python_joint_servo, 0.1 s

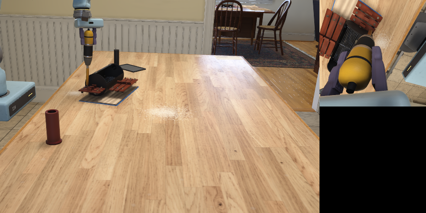R joints 22 12 24 109 -39 68 -129, 490 -50 233, 8 -21 -98, -85 -53 4, 36. Torso joints 405. Base. Camera 832 -1459 488, -3 94 -34, 100 4 3
arm.servo_j([0.388, 0.206, 0.425, 1.900, -0.676, 1.182, -2.249])
arm.gripper.move(0.036)
torso.move(0.405)
base.move(0.000, 0.000, 0.000)

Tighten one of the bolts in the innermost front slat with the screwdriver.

arm.servo_j([0.387, 0.213, 0.424, 1.911, -0.675, 1.162, -2.235])
arm.gripper.move(0.000)
